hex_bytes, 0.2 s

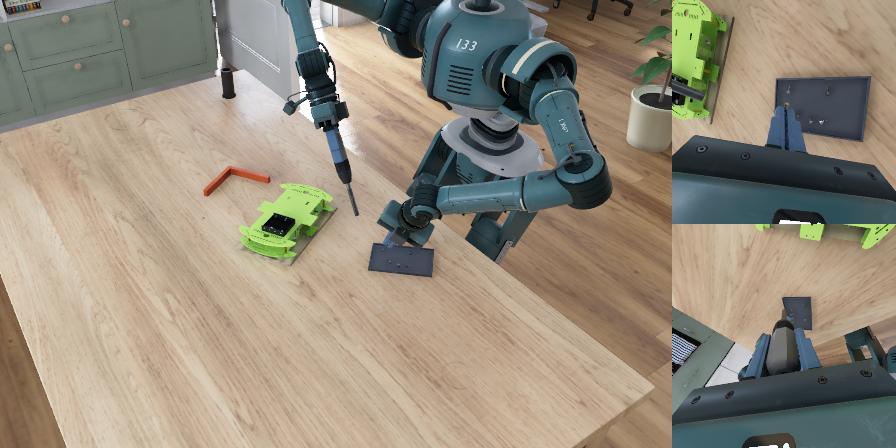R 7 778 1252, 28 86 -42, 15 39 91, 31. L 121 948 1158, -29 85 44, 85 44 -30, 2. Base. Camera 1017, 0 61 79, 100 0 0

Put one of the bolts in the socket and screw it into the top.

800800800800800800FF07E373A81E9098F054AFFF800800800
